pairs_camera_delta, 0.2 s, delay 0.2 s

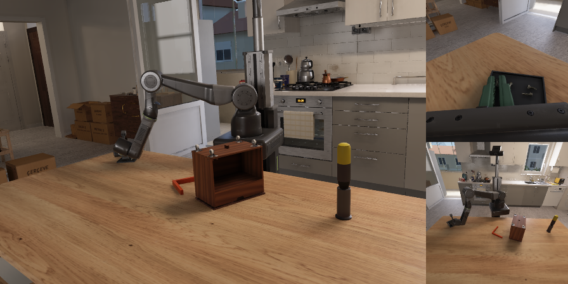R -480 67 1981, -16 20 97, 98 -12 18, 6. Base. Camera 503, -7 -97 -23

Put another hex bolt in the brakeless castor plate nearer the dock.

position x=+18 y=-50 z=-35 rotation rx=-1.9 ry=-2.6 rz=-6.3 grip=-6 | base forward=+0 left=+0 turn_left=+0.0
